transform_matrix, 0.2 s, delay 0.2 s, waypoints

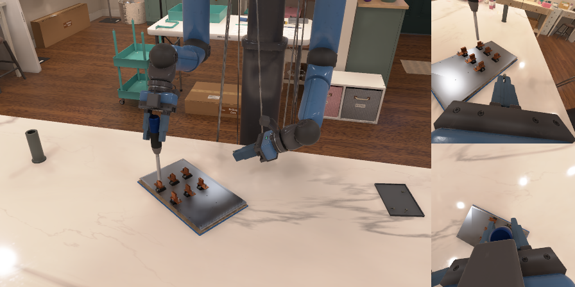R 513 -217 211, 52 1 -85, 0 -100 -1, 35. L 381 -2 99, 1 -88 -48, -100 -1 0, 3. Camera 1369 166 747, -83 -20 -52, -24 97 0
right matrix: 0.854 -0.002 0.521 0.513 -0.008 -1.000 0.009 -0.217 0.521 -0.012 -0.854 0.211; gripper: 0.035
left matrix: -0.001 -1.000 0.007 0.381 -0.478 -0.006 -0.878 -0.002 0.878 -0.004 -0.478 0.099; gripper: 0.003

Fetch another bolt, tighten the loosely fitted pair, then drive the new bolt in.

right matrix: 0.862 0.002 0.507 0.500 -0.004 -1.000 0.012 -0.210 0.507 -0.012 -0.862 0.191; gripper: 0.000
left matrix: -0.001 -1.000 0.007 0.381 -0.478 -0.006 -0.878 -0.003 0.878 -0.004 -0.478 0.099; gripper: 0.005
